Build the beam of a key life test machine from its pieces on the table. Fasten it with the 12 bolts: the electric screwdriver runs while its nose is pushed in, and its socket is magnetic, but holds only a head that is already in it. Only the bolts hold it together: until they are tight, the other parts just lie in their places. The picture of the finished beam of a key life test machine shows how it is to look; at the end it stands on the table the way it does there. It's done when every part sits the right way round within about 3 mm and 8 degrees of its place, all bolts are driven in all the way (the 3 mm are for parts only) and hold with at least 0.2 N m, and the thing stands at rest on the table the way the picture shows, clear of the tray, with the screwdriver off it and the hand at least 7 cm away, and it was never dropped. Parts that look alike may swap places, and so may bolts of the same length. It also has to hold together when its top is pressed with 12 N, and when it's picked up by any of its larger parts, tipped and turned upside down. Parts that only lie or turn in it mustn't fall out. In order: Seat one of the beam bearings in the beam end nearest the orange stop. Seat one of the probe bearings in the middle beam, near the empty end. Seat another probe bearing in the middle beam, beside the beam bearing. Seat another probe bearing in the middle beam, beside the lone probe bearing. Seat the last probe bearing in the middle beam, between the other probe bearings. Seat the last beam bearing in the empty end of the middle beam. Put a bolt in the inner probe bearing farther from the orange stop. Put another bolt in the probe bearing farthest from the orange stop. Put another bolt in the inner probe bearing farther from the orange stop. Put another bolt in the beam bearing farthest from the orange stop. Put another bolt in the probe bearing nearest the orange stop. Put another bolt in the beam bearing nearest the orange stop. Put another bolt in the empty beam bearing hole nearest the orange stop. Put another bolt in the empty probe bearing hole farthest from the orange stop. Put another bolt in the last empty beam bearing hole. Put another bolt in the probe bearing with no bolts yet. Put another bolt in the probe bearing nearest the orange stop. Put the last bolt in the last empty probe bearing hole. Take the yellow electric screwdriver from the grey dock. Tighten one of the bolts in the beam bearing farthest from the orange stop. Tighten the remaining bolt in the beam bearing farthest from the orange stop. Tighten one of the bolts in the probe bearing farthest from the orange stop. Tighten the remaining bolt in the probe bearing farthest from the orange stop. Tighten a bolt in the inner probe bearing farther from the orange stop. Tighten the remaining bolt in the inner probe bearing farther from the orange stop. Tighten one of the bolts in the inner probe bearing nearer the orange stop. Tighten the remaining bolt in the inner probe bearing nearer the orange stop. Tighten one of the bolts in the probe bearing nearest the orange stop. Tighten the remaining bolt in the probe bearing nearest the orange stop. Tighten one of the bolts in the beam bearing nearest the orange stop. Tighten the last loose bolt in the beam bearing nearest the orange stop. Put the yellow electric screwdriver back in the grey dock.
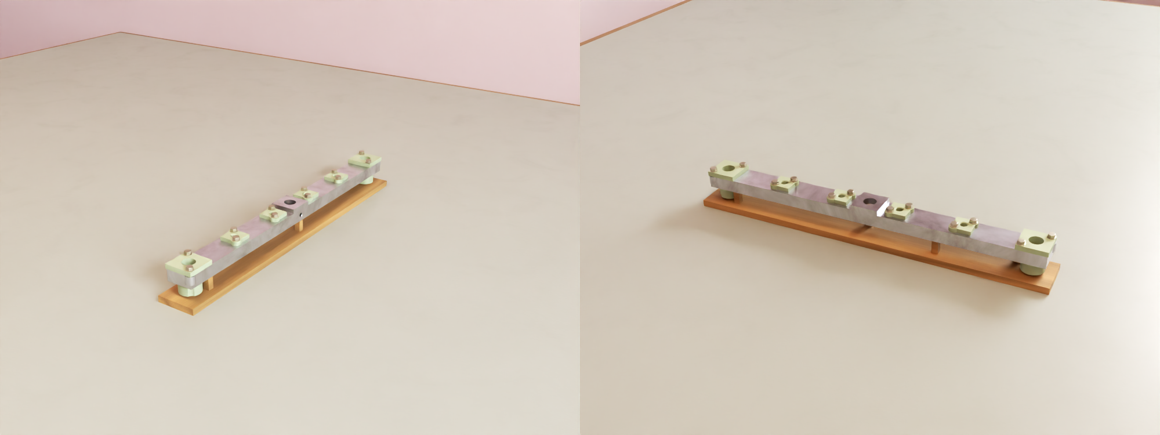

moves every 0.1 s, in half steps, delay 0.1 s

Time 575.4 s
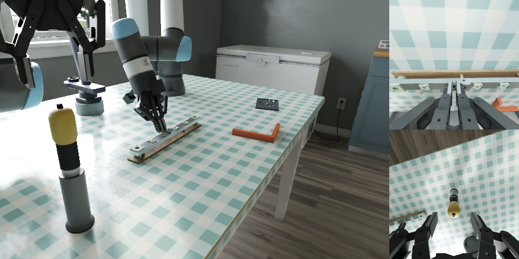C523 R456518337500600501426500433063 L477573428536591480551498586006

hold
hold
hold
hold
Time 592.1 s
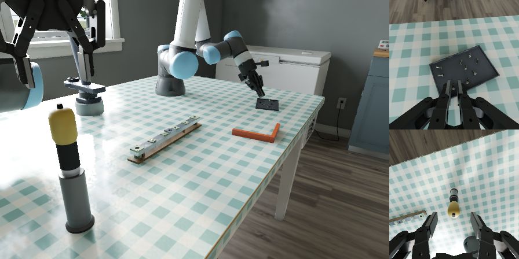C523 R456518337500600501426500433063 L577575541547580462438500422011

L502510499
L501510502
L501510502
L500510500
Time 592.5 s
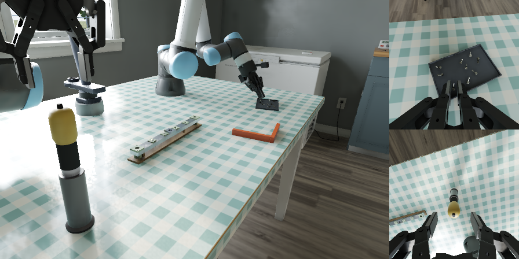C523 R456518337500600501426500433063 L577577541547580462438500422011

L500510500
L501508502
L502508503
L501508502
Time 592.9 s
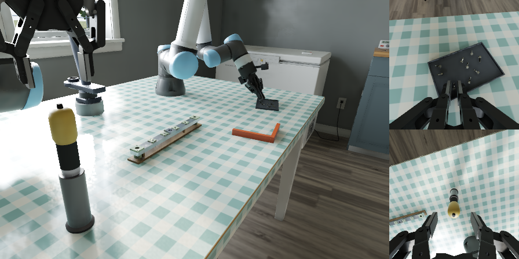C523 R456518337500600501426500433063 L577579542547580462438500422011

L500500500
hold
hold
hold
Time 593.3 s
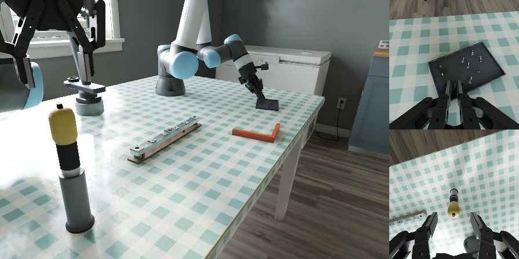C523 R456518337500600501426500433063 L578579542547580462438500422011

hold
hold
L501500502500500500494
L501500502500500500494
hold
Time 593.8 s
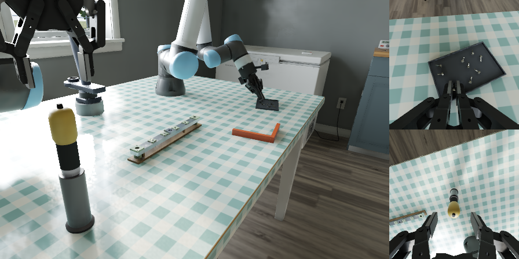C523 R456518337500600501426500433063 L578579542547580462438500422006

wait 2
L502498499
L501494497
L499486498
L497480499
L498486501
